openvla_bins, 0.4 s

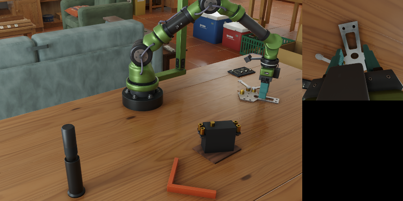R 470 -34 1409, -1 88 48, -41 43 -80, 52. Camera 647, 0 -89 -46

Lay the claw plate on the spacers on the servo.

128 135 131 128 128 128 141
